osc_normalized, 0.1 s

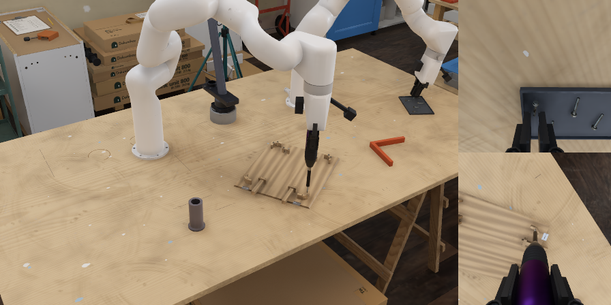R 566 -55 219, -1 0 -100, 78 -63 -1, 35. L 277 741 39, -13 -23 -97, 86 -50 0, 8. Camera 1516 -924 983, -71 45 -54, 53 85 0

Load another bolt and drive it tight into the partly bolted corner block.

[0.001, 0.001, -0.009, 0.000, 0.000, 0.000, 0.99, 0.000, 0.000, 0.000, 0.000, 0.000, 0.000, 0.80]
